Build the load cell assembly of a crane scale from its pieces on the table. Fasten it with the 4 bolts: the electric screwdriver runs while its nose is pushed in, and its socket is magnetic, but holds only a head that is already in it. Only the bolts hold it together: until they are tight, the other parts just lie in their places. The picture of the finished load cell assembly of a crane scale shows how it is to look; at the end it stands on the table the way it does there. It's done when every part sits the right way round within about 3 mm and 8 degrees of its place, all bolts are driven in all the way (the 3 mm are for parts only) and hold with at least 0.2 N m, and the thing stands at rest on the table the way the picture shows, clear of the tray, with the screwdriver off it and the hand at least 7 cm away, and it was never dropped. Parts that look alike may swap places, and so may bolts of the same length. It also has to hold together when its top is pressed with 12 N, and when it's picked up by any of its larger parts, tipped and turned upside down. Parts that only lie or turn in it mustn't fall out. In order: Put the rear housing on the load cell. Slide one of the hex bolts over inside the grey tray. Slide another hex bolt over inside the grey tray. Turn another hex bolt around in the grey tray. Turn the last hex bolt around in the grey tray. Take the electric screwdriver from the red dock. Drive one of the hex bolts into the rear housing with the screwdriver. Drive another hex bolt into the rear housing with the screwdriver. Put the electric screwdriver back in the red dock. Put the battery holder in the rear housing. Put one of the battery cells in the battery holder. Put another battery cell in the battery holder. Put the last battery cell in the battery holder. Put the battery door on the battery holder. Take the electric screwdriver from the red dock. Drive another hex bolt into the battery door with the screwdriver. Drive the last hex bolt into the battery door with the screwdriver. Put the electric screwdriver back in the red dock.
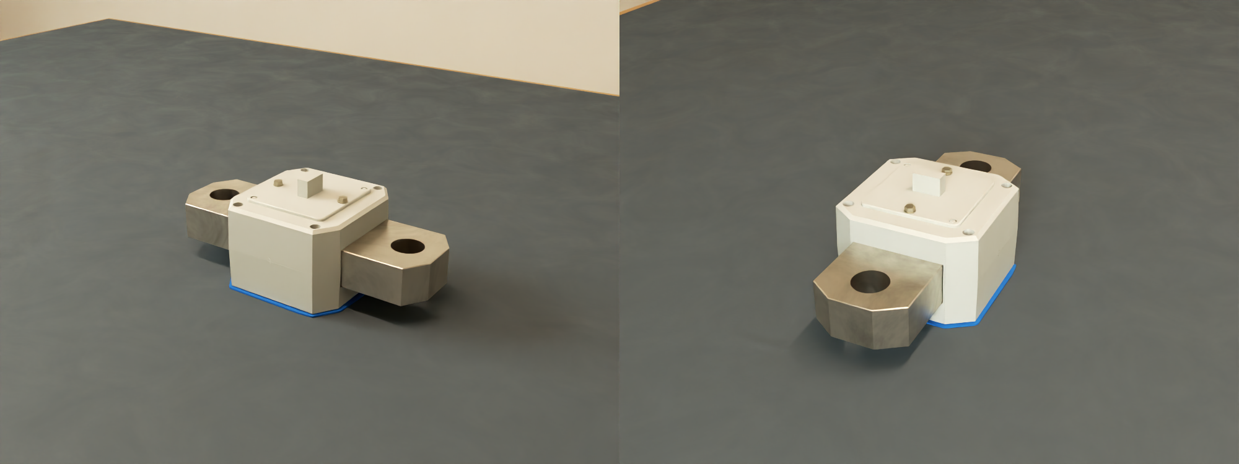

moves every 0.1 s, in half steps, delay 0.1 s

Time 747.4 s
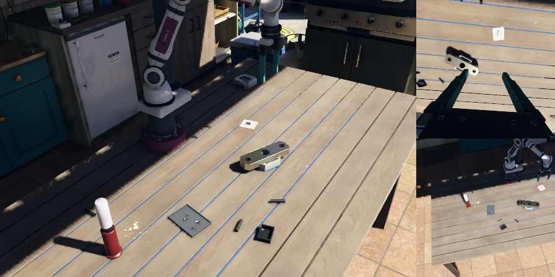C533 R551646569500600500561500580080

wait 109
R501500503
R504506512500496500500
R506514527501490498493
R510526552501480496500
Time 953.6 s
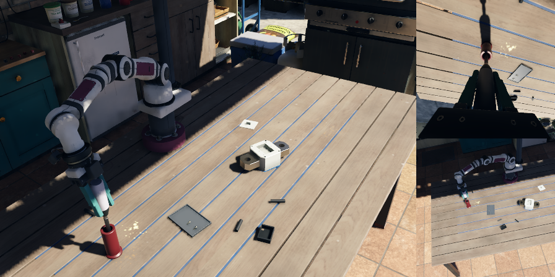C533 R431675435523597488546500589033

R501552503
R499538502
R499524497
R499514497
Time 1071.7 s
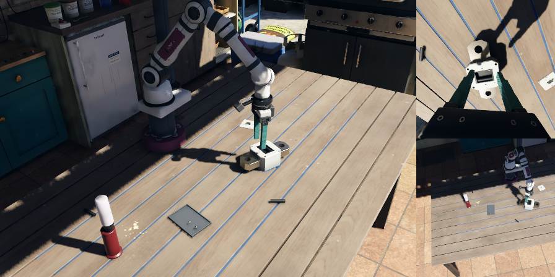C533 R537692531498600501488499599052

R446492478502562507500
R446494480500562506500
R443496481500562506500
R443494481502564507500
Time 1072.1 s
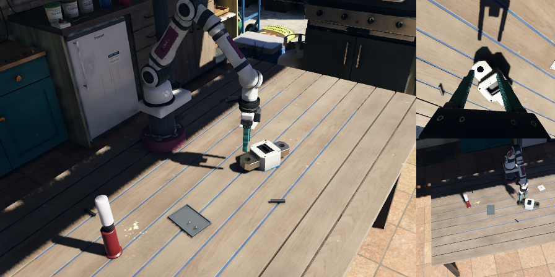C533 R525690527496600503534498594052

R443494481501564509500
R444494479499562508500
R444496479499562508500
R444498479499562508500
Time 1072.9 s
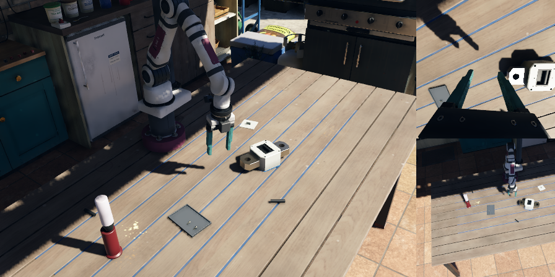C533 R501689517493599511596504528060

R446500480499562508500
R446500480499562508500
R444500479501562511500
R444502479501562511500
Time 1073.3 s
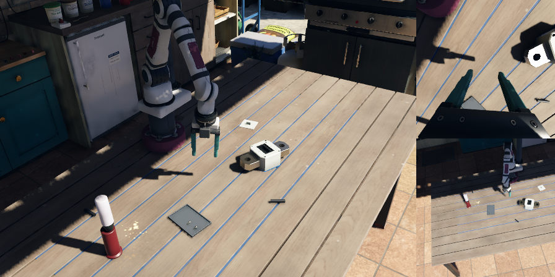C533 R489689513493599515598510482060

R444502479501562511500
R442504477501562511500
R443506475501562511500
R444508473501562511500
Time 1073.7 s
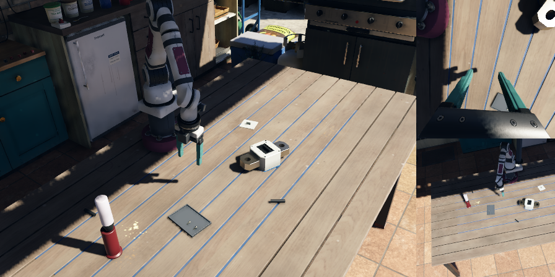C533 R477689508495598519578516440060

R444510473500562513500
R445508475502560513500
R447506476502560513500
R448506479502562513500
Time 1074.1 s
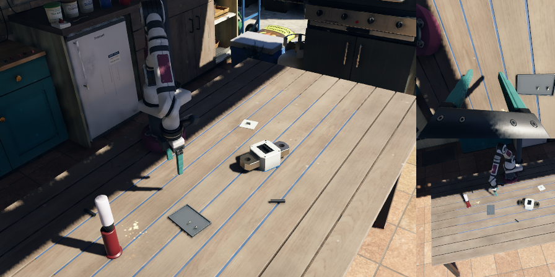C533 R465691502496597523541523412060

R447508481500562513500
R443510481503562511500
R442510479503560511500
R444510477502560513500
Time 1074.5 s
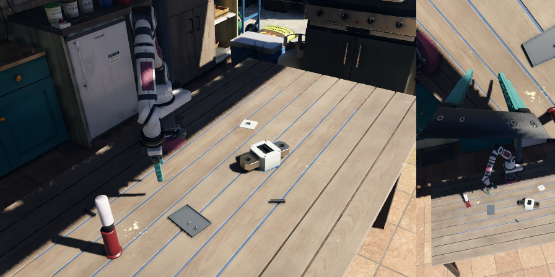C533 R454693498500597526496526404060

R447510476504562514500
R446512478504562514500
R445514482504560514500
R444514479506560515500
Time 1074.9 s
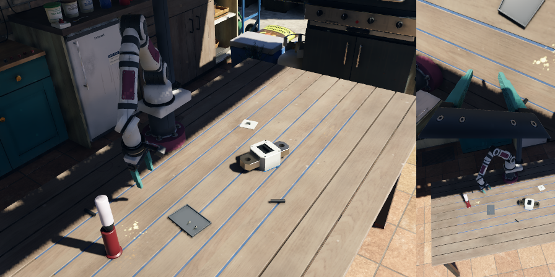C533 R442695493504596529451527417060

R444512477506560515500
R447512476506560515500
R449512477506560515500
R448514479506560513500
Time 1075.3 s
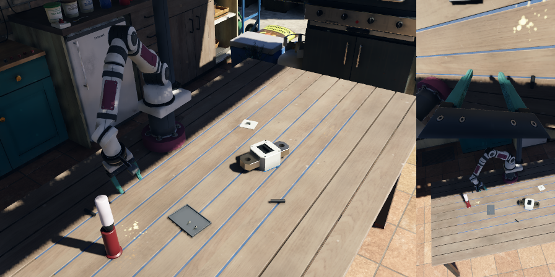C533 R430698488508595531417524449060

R446514480506560513500
R446516480508560513500
R446518478508560513500
R445518475508560515500
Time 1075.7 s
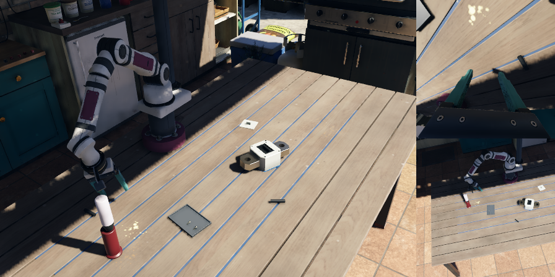C533 R419701484515594532402518493060

R444520471508560515500
R446522472510560514500
R449520477511558512500
R456520481509550511500
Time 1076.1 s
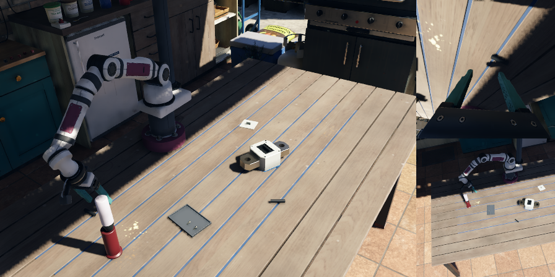C533 R407705478520593532408507538060

R465520484507540511500
R477514488504528508500
R485508493501518504500
R491504497501508503500
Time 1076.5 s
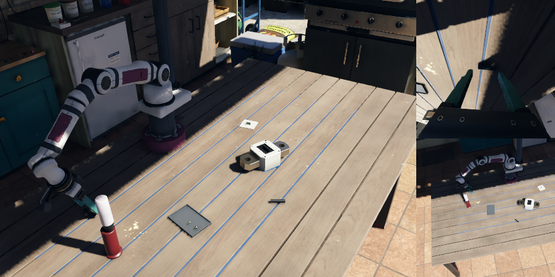C533 R402708476523593530419501558060

hold
R500500500500500500500
hold
hold
hold
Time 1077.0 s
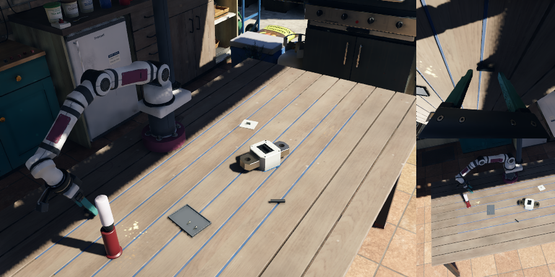C533 R401708476523593531419500559060

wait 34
R500502500500500500503
R499506497500498500500
R499510497500496500495
R500514500500494500500
R500516500
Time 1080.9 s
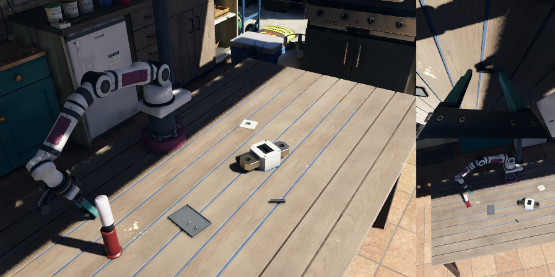C533 R401710475522592531418500557055

hold
hold
R500500500
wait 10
R500500500500500500493
hold
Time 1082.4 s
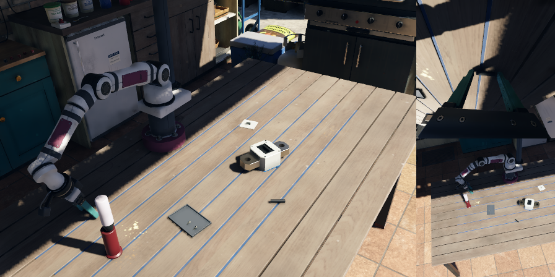C533 R401711475522592531417500556055

hold
R500500500500500500493
R500500500500500500493
hold
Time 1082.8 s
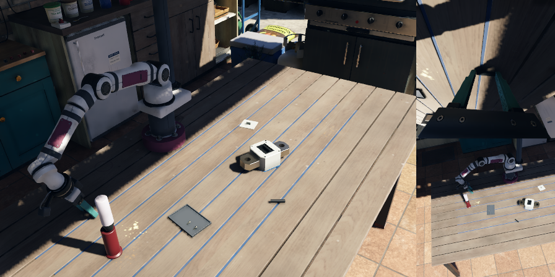C533 R401711475522592531417500556045

hold
R500500500500500500493
R500500500500500500504
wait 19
R502498501
R505488504500498500500
R516478509499492497500
R544476521497478495500
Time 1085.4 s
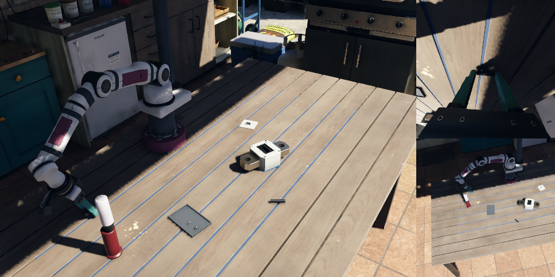C533 R403709476521593531416501554045

R570478530496464492500
R585478535496456492500
R589480536497454491500
R589484536497454489500
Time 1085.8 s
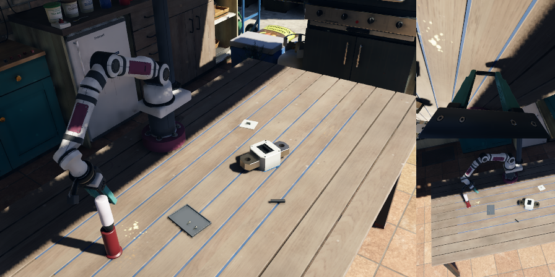C533 R420705483516593533404507526045

R587486535497454489500
R589488538497454489500
R588488540497454491500
R588484540497454491500
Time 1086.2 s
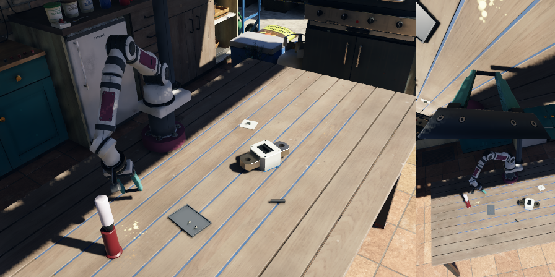C533 R439702492509593535401513491045

R589482538497452489500
R589484536497452489500
R588488533496454488500
R590488534496454488500
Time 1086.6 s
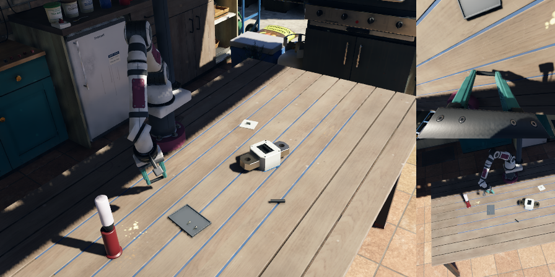C533 R458699500503594534412518456045

R591488536497454489500
R591490538497454489500
R592492539497454489500
R592490539496454488500
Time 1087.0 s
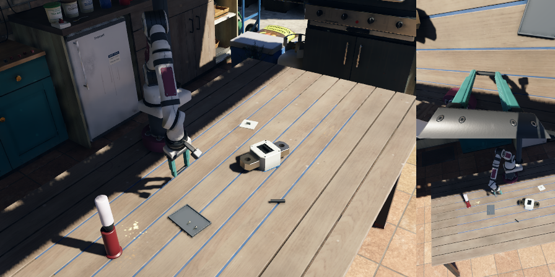C533 R477696508497595531434522428045

R592490539496452488500
R594488535497452489500
R592488533497454489500
R592492533497454489500
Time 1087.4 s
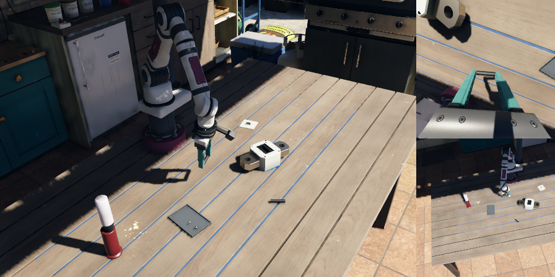C533 R497694516493596526465522409045

R594496533497454489500
R596498534496452488500
R596496534496452488500
R596494534497454489500
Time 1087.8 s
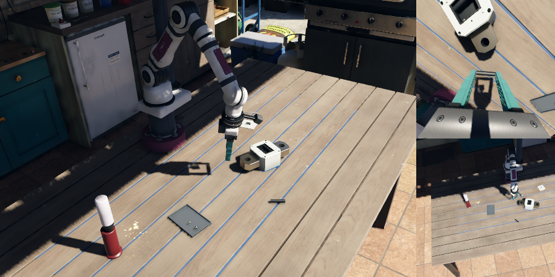C533 R517693523491598520501520402045

R598494535497454489500
R597496536496454488500
R592498535496456488500
R575500527497462489500
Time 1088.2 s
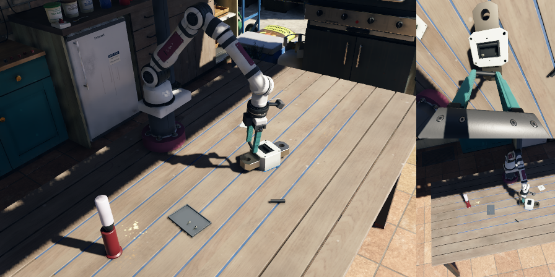C533 R537692531492599513536516408045

R557506519499470491500
R534512511499484496500
R513516504501494498500
R504510501
